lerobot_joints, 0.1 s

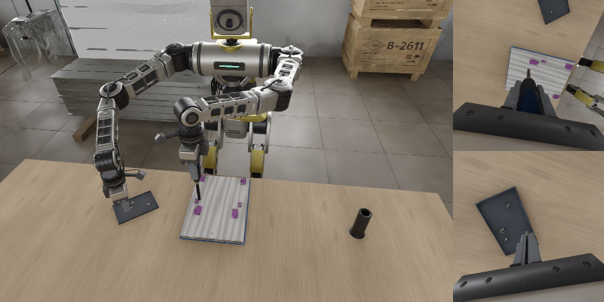R joints 76 39 -90 61 -92 75 -100, 557 -295 815, 2 6 -100, 85 52 5, 2. L joints 93 -4 -83 51 -92 97 -33, 526 -40 989, 0 0 -100, -100 -4 0, 31. Torso joints 394. Base. Camera 1140 176 1590, -76 -15 -63, -17 99 -3
{"right_j1.pos": 76.0, "right_j2.pos": 39.2, "right_j3.pos": -90.0, "right_j4.pos": 60.9, "right_j5.pos": -92.1, "right_j6.pos": 74.6, "right_j7.pos": -99.8, "right_grip.pos": 2, "left_j1.pos": 92.6, "left_j2.pos": -3.9, "left_j3.pos": -82.9, "left_j4.pos": 50.9, "left_j5.pos": -92.4, "left_j6.pos": 97.1, "left_j7.pos": -33.0, "left_grip.pos": 28, "t1.pos": 394.1, "forward.pos": 0.0, "left.pos": 0.0, "turn_left.pos": 0.0}

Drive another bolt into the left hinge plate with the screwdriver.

{"right_j1.pos": 70.7, "right_j2.pos": 44.2, "right_j3.pos": -82.5, "right_j4.pos": 68.2, "right_j5.pos": -82.5, "right_j6.pos": 67.0, "right_j7.pos": -92.3, "right_grip.pos": 4, "left_j1.pos": 92.6, "left_j2.pos": -4.0, "left_j3.pos": -82.9, "left_j4.pos": 50.9, "left_j5.pos": -92.4, "left_j6.pos": 97.2, "left_j7.pos": -33.0, "left_grip.pos": 0, "t1.pos": 394.1, "forward.pos": -0.1, "left.pos": 0.0, "turn_left.pos": 0.0}
